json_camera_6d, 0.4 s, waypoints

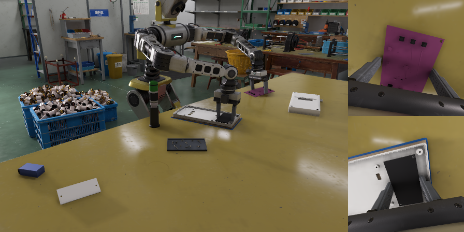R 237 4 1288, -1 93 36, 88 18 -44, 58. L 522 -159 1716, 16 94 30, -39 -22 89, 108. Base. Camera 490, 0 -93 -36
{"right": {"position": [0.237, 0.004, 1.288], "rotation": [0.478, -0.310, 0.822, 0.878, 0.179, -0.444], "gripper": 0.058}, "left": {"position": [0.522, -0.159, 1.716], "rotation": [-0.905, 0.265, -0.334, -0.393, -0.216, 0.894], "gripper": 0.108}, "base": [0.000, 0.000, 0.000]}

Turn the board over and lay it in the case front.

{"right": {"position": [0.236, 0.008, 1.289], "rotation": [0.479, -0.307, 0.822, 0.878, 0.182, -0.443], "gripper": 0.048}, "left": {"position": [0.523, -0.155, 1.716], "rotation": [-0.904, 0.263, -0.337, -0.404, -0.268, 0.875], "gripper": 0.108}, "base": [0.000, 0.000, 0.000]}
